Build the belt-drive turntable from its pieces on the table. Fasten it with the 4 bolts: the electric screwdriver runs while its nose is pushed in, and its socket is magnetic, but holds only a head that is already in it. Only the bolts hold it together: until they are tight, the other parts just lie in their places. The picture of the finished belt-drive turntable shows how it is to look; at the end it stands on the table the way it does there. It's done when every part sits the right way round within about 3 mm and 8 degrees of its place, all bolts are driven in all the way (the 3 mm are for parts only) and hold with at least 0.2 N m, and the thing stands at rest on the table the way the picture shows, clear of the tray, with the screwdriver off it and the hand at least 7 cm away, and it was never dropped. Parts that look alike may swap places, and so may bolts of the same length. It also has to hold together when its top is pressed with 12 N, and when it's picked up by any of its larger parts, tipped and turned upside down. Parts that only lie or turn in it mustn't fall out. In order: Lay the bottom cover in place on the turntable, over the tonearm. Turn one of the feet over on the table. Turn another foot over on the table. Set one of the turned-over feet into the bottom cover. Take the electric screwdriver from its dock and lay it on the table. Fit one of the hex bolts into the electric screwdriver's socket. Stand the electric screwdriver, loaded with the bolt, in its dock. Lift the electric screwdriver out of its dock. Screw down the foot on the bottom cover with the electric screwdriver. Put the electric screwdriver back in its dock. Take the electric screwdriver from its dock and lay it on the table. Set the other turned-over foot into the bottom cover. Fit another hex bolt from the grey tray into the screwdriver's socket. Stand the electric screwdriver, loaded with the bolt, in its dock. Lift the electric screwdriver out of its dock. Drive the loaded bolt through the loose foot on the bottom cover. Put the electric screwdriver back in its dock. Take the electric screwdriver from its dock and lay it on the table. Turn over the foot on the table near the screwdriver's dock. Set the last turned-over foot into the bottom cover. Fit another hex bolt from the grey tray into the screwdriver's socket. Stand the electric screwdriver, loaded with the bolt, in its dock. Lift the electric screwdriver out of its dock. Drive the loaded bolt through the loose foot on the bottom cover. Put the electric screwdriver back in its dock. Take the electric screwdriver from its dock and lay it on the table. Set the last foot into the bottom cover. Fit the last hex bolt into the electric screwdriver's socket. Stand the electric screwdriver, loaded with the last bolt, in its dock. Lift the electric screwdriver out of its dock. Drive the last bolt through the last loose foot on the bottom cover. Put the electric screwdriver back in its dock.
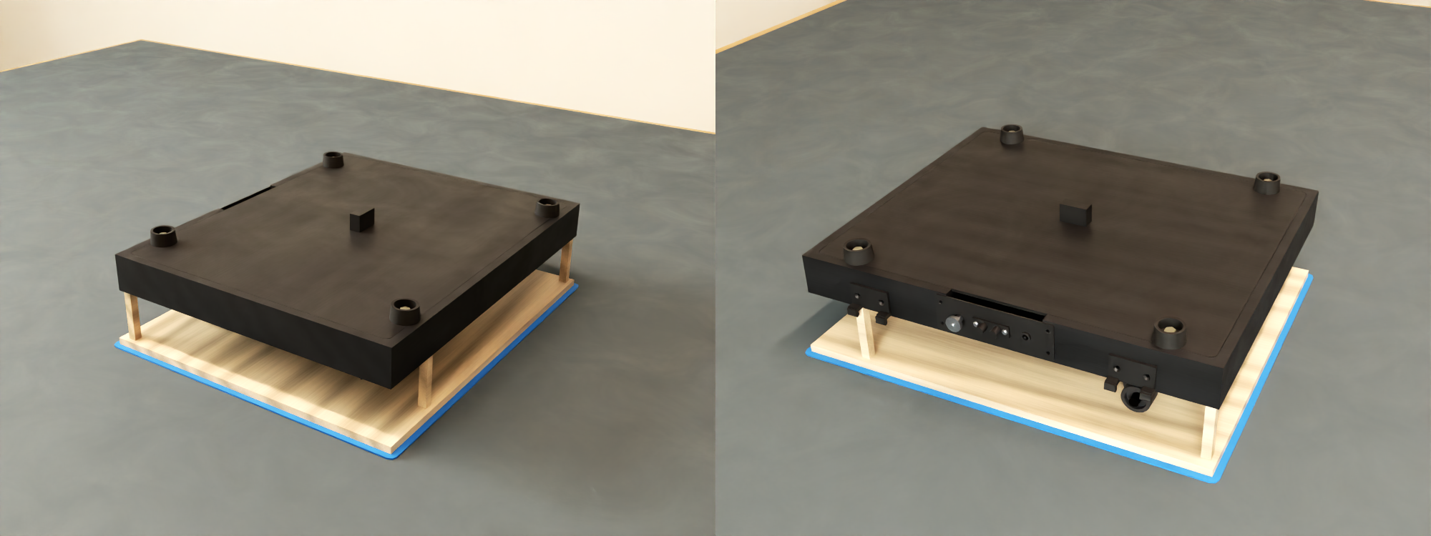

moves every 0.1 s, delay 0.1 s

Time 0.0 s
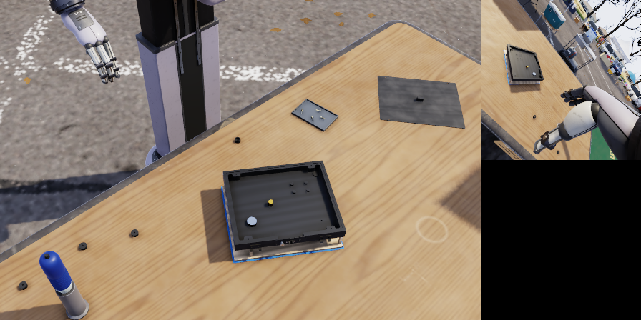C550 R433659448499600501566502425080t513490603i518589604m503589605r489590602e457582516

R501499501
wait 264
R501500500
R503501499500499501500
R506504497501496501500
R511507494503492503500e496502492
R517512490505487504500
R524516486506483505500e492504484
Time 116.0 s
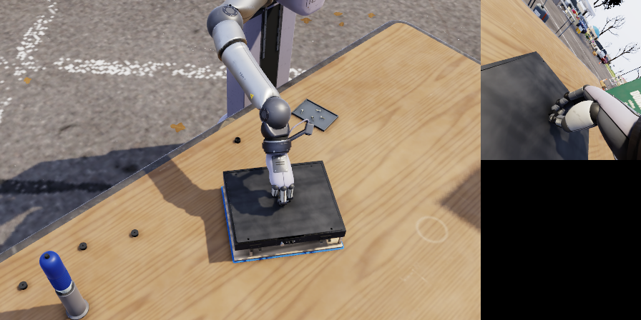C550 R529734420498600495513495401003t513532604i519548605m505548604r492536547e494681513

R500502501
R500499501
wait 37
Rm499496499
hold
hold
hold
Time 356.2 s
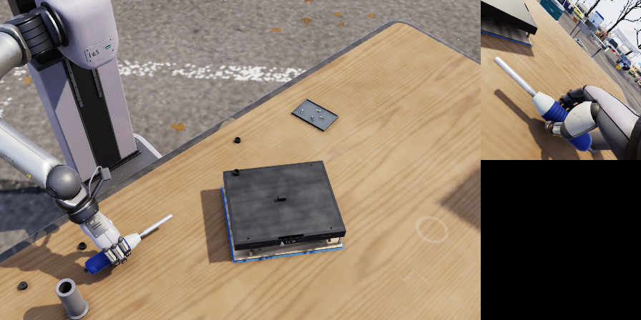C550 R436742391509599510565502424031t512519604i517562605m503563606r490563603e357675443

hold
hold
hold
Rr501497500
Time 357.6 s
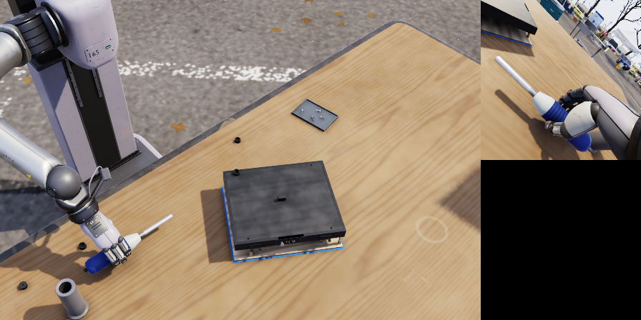C550 R436742391509599510565502424031t513519604i517562605m503563606r489562603e357675443

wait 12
R500497501500499499500
R500501501
R500507502500498499500m501496498
R500513502500498499500
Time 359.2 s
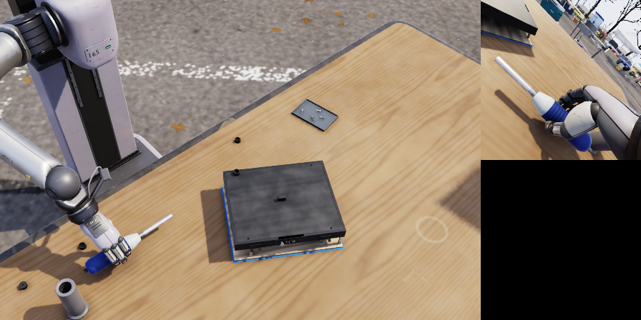C550 R436743390510599511566501425031t513519604i517562605m503563605r489562602e357676443

R500516503500497499500
R500516503500497499500m500496499
R501513503r500498500
R501509502
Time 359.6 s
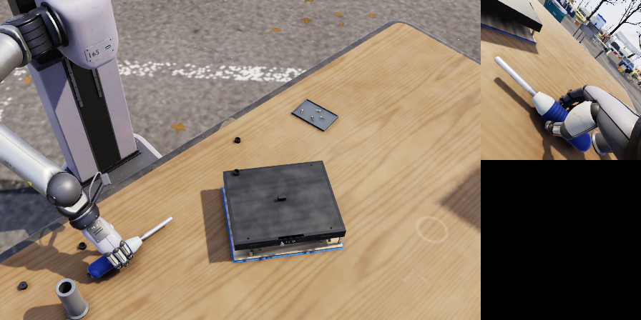C550 R436749391511599511568501427031t513519604i517562605m503563605r489563603e357678442

R501504502500499500500
R500501502r500497499
hold
hold
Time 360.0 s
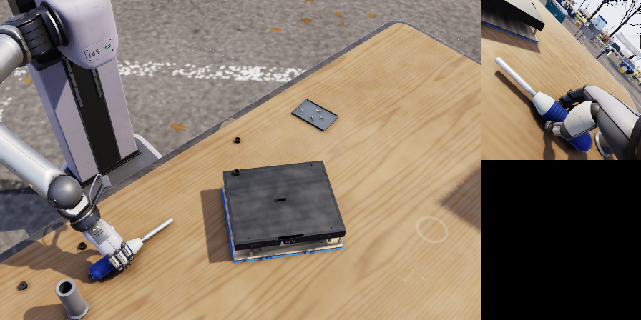C550 R436749391511599511569501427031t513519604i517562605m503563605r489562602e358679442

hold
Rr501498500
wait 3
R500502501t500509498i500494499m500498500r500499500
Rt500501500i500499500m500499500r500499500
Rt500499500i500501500m500501500r500501500
Rt500497500i500503500m500503500r500503500
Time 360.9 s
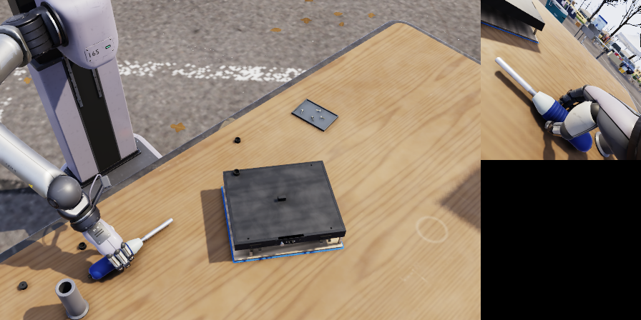C550 R436749391511599511569501427033t513518604i517563605m503563605r490563603e358679442

Rt500497500i500504500m500504500r500504500
R500500502t500492500i500506500m500507500r500507500
Rm500504500r500505500
Ri500502500
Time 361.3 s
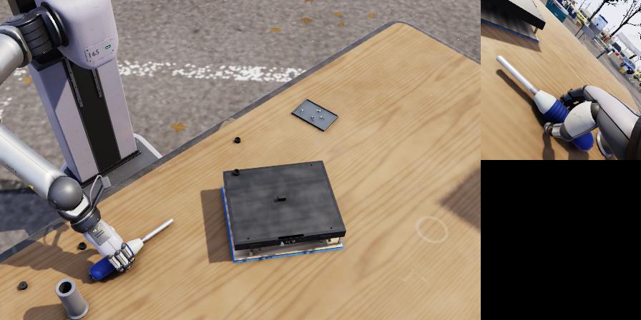C550 R436750391511599512569501427044t513513604i517569605m503569605r490569603e358679442

hold
hold
R500498501
R500495501
R501491501
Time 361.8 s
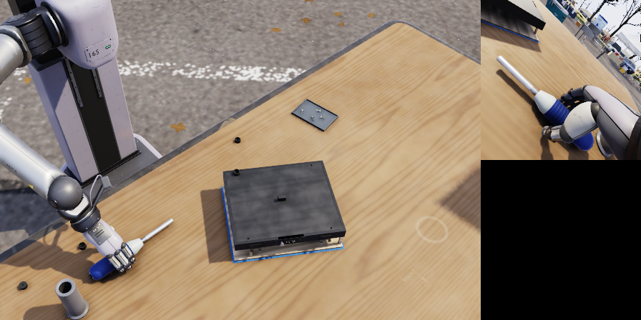C550 R436750391511599512569501427048t513509604i517570605m503570605r490570603e358679442

R501486501
R501480501
R501472501
R501465501
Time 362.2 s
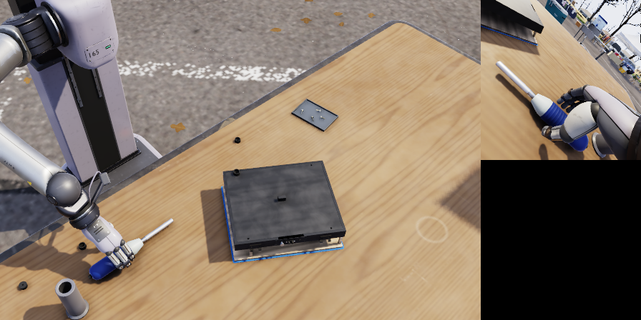C550 R437745391511599511569501427048t513509604i517570605m503570605r490570603e357677443

R501459501e491490503
R500462501
R500473501
hold
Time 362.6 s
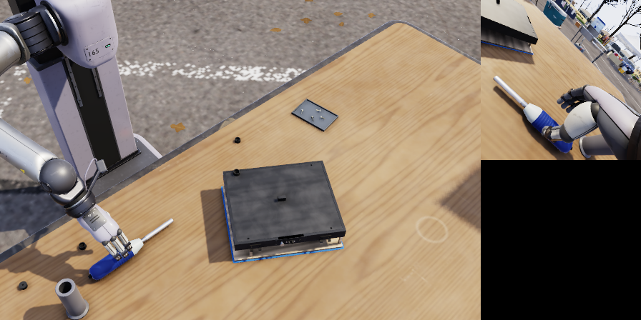C550 R437734391511599511569501427048t513509604i517570605m503570605r490570602e354674443

hold
hold
hold
hold
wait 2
